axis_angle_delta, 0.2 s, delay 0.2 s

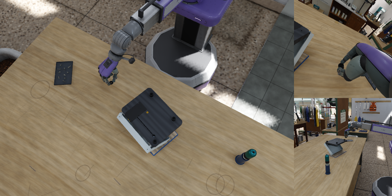R 754 -62 164, 9 12 -99, 93 -35 4, 0, tips 15 35 122, 15 64 122, 7 33 78, -8 30 71, -17 31 63. Base. Camera 1144 405 1300, -33 -22 -92, -52 85 -2

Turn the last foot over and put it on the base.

position: 4.7 7.9 3.5; rotation: 0.97 -0.22 0.04 18.2; thumb: 0.0 0.5 -0.2; index: 0.1 -0.4 -0.1; middle: 0.0 0.0 0.0; ring: 0.0 0.0 -0.1; little: 0.1 0.0 0.1
base: 0.0 0.0 0.0
